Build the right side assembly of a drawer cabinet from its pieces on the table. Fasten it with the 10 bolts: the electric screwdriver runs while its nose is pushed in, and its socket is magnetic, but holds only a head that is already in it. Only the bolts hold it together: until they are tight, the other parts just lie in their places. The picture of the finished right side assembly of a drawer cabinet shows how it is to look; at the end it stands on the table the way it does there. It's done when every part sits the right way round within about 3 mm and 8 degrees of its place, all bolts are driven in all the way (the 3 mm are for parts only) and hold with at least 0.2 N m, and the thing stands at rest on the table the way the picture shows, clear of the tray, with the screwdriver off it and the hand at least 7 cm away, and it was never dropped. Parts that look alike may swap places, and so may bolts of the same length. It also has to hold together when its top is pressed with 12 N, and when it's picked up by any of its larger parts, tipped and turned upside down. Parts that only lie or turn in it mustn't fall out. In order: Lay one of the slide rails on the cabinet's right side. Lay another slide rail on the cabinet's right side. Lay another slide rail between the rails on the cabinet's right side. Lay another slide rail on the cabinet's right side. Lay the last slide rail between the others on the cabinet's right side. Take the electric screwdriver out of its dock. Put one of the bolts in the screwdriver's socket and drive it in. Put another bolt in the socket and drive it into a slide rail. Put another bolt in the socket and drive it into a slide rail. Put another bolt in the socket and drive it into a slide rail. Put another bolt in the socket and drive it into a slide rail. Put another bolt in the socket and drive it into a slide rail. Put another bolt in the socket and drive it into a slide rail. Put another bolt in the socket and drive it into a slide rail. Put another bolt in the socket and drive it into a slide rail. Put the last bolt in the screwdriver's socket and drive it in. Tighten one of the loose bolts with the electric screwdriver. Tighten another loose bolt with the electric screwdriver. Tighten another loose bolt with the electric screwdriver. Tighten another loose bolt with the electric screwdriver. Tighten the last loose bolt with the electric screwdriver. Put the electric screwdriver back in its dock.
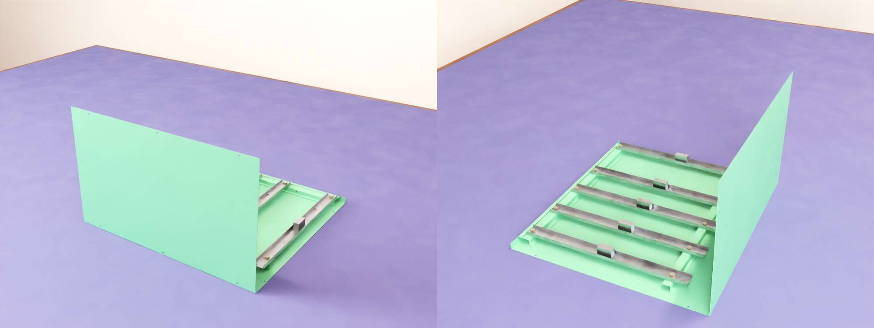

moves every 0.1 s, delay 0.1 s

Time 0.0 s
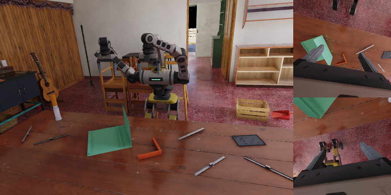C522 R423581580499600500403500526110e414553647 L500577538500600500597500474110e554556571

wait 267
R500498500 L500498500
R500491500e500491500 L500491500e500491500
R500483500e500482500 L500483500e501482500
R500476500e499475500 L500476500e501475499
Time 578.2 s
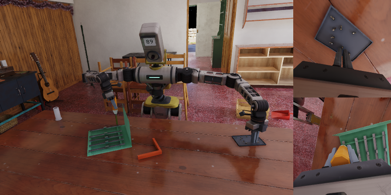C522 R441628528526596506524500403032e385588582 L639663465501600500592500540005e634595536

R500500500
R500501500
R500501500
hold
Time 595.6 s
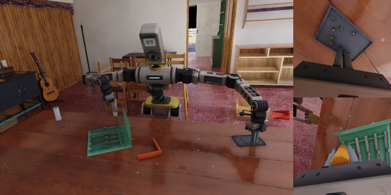C522 R441632528526596506525500403032e385591583 L639663465501600500592500540005e634596536

L500501500
L500503500
L500504499
L500504499
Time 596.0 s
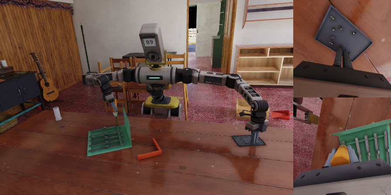C522 R441632528526596506525500403032e385591583 L639663465501600500592499540005e634596536

L500504499
L500504499
L500504499
L500504499
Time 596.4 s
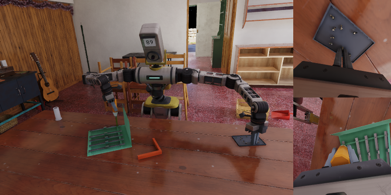C522 R441632528526596506525500403032e385591583 L639665464501600500592499540005e633597535

L500504499
L500505499
L500501500
hold
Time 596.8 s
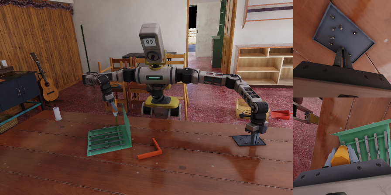C522 R441632528526596506525499403032e385591583 L639665464500600500592500540005e633597535

hold
hold
hold
hold
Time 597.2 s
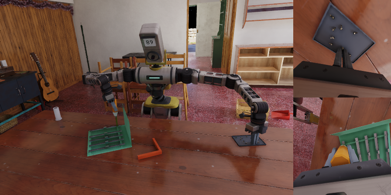C522 R441632528526596506525500403032e385591583 L639665464501600500592499540005e633597535

hold
hold
hold
hold
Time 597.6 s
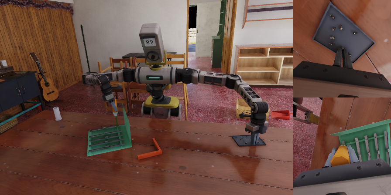C522 R441632528526596506525500403032e385591583 L639665464501600500592499540005e633597535

hold
hold
hold
hold
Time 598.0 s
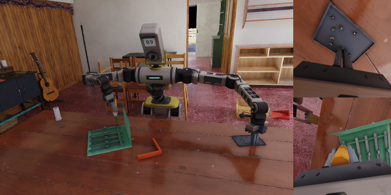C522 R441632528526596506525500403032e385591583 L639665464501600500592499540005e633597535

L500501500500500500495
R498499499500500498500
R495500498501500495500
R490501497503500491500
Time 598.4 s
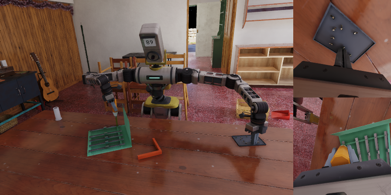C522 R441632528527596506525500403032e385591583 L639665464500600500592500540002e633597535

R486501496504500486500
R483502495504500484500
R483503495505500484500
R483504495505501484500
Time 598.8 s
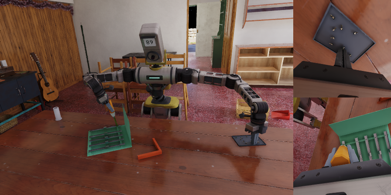C522 R435632527544589511525500403032e384593587 L639665464500600500592500540001e633597535

R483505496504500484500
R486504496503500487500
R490502497502500492500
R494499498501500496500
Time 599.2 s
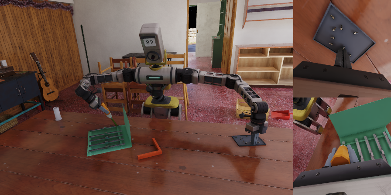C522 R427634525565574517525501403032e384595587 L639665464500600500592500540001e633597535

R496495499
R500493494500500502500
R506493488499500505500
R507495489499500505500
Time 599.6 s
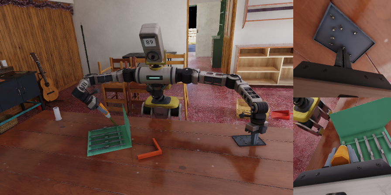C522 R426633523565574517525501403032e384595584 L639665464500600500592500540001e633597535

R504497495
hold
hold
hold
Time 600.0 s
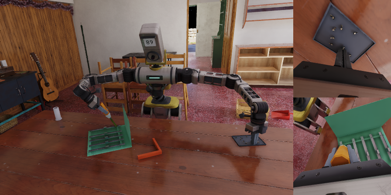C522 R428632521562577516524501403032e385595583 L639665464500600500592500540001e633597535

hold
hold
hold
hold
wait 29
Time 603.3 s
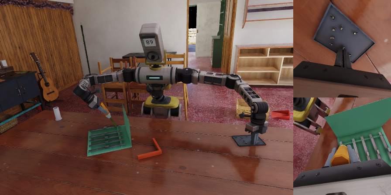C522 R428632521562577516524501403032e385595583 L639665464500600500592500540001e633597535

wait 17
L501500500
L500497500
L499491500
L489486502501500501500
L477484505503499501500
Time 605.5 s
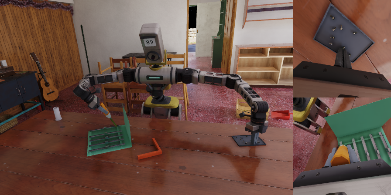C522 R428632520562577516524501403032e385595583 L639664464501600500592499540001e633596535

L464486509506498503500
L456489512509497504500
R500495500 L451493513511497505500
R500489499 L449495512512497506500
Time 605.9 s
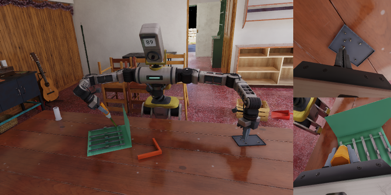C522 R428632521562577516524501403032e385595583 L622657469496599510590499543001e633596534

R500478495500499501500 L449495512512496507500
R501469489499498502500 L450495512512496507500
R504464479499498503500 L450496512512497507500
R506464470499497504500 L450496513512497507500
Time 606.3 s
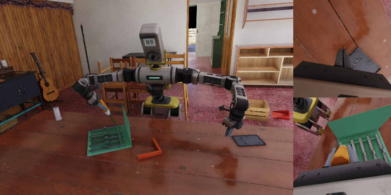C522 R428623518561578517526501403032e385593580 L603655473487596525588500547001e630599529

R509466464498496505500 L450496513512496507500
R512468461498496505500e520480456 L450496513511496507500e488506485
R515471460498497505500 L450496513511496507500
R517474460498497505500e529473459 L450497512511497507500
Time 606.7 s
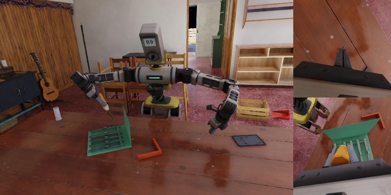C522 R431609504555582518531501405032e392586561 L581653479476588540586499552001e625602522

R521476461498497505500e533470462 L450498512511497508500e485510484
R525475462497497505500e538468464 L450496513511496508500
R531477466497497505500 L449496513511496508500
R536480470497497505500 L449497513511496508500
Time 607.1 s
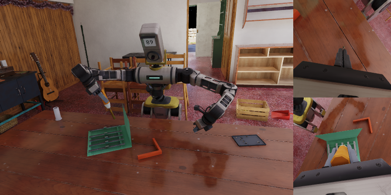C522 R440598487548586519535501406032e406574544 L560652485465578552583499556001e619606516

R542484478498496505500 L450497512511496508500
R546486488498496505500 L451496512510496508500
R548491499497497504500 L451496512510496509500
R547496509497497504500 L450496512510496509500
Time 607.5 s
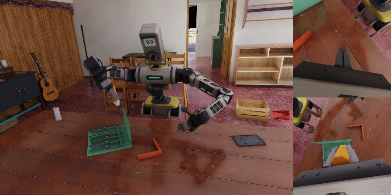C522 R460590477539590518541501409032e425566533 L535650491453562563579499561001e608614510

R545501518497497504500 L450497512510497509500e477513490
R544504524498497504500 L450497511510497509500
R541508529498496504500 L451497511510496508500
R537513531497496504500 L452497510510496509500
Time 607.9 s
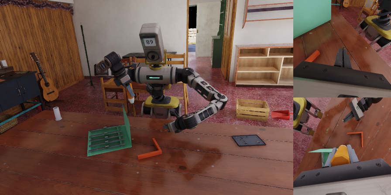C522 R480591485532593516545500411032e425564533 L513649496443545569576499564001e598620506

R532518532497497504500 L458497508509496509500
R528522531498497504500 L466496507508496508500
R520525525498497504500 L477497505507497506500
R513525516498497503500 L486498502504498505500
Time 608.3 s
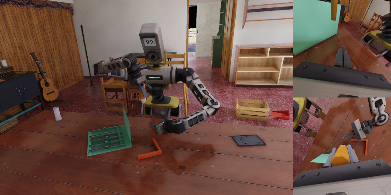C522 R492598497526596514549499413032e424565534 L498648499435530570573499568001e590626505

R505520508e499503500 L493499501502499503500
R501513503 L497500501
R500506501
R500502500
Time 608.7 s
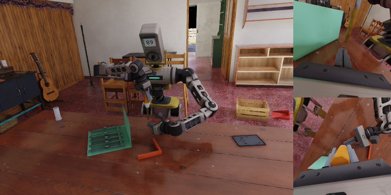C522 R496607501523597513552499414032e424566533 L494647500433524570572500569001e588628505

hold
hold
hold
hold
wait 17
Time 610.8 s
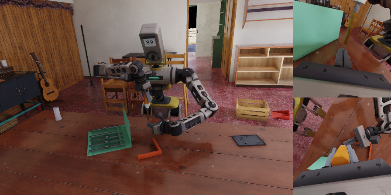C522 R496608501523597513552499414032e423567533 L494647500433524570572500569001e588628505

hold
hold
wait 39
L503499497
L506498494
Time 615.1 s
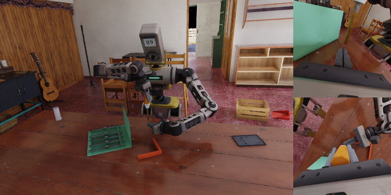C522 R496608501523597513552499414032e423567533 L494647500433524570572500569001e588628505

L509498494499499499500
L512499496497499497500
L521501495495498495500
L531502494493496493500
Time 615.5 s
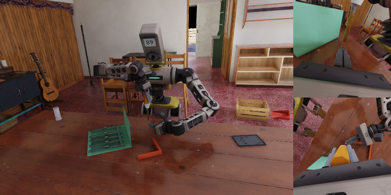C522 R496608501523597513552499414032e423567533 L498647498433526569571500570001e590627506

L540502492492496492500e535481509
R500499500 L545502491492496491500
L548503491492496490500
L549503492492496490500
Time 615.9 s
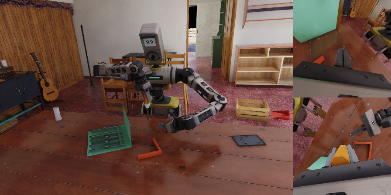C522 R496608501523597513552499414032e423566533 L514648494433542561567500574001e604620509

L549503492492496490500
L549504492492496490500
L549504491492496490500
R500499500500500501500 L550504491492496490500
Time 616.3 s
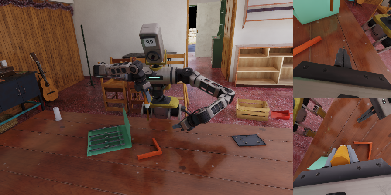C522 R496608501523596513552499414032e423567533 L535649490436558550562500579001e618612517

L550504491493496489500
L550504491493496489500
L550504491493496489500
L550504491493496489500
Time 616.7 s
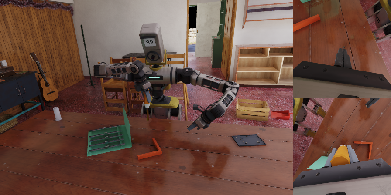C522 R496608501522597513552500414032e424566533 L559651486445575538556500583001e628603528

L550504491493496489500
L550504491493496489500
L550504491494496489500
L550504491494496489500
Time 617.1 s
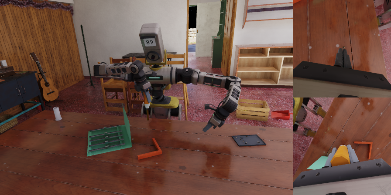C522 R496608501522597513552500414032e424566533 L581653482456586526551500586001e633598535

L550505492494495488500
L550505492494495488500
L551505492494496488500
L551505492494496488500
